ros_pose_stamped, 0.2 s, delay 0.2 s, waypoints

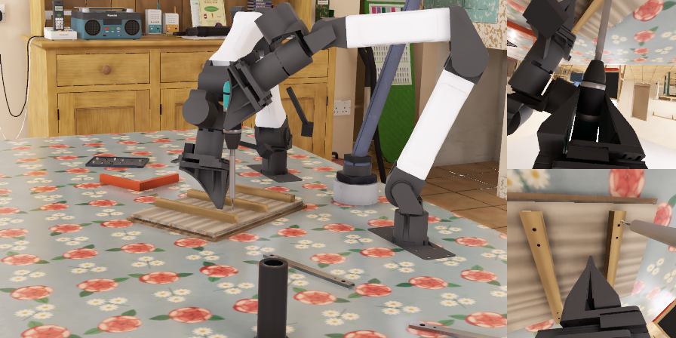R 342 46 35, 23 21 -95, 69 65 31, 0. L 346 107 206, 69 -45 -57, 55 83 1, 34. Camera 938 1542 473, -40 -89 -22, -92 40 2
right_pose: {position: {x: 0.3418, y: 0.0460, z: 0.0346}, orientation: {x: 0.392, y: 0.907, z: 0.142, w: 0.064}}
right_gripper: {position: 0.0000}
left_pose: {position: {x: 0.3456, y: 0.1075, z: 0.2061}, orientation: {x: 0.257, y: 0.848, z: -0.129, w: 0.445}}
left_gripper: {position: 0.0344}

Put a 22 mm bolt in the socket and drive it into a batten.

right_pose: {position: {x: 0.3430, y: 0.0468, z: 0.0318}, orientation: {x: 0.392, y: 0.907, z: 0.142, w: 0.064}}
left_pose: {position: {x: 0.3472, y: 0.1075, z: 0.2046}, orientation: {x: 0.257, y: 0.848, z: -0.129, w: 0.445}}
left_gripper: {position: 0.0247}
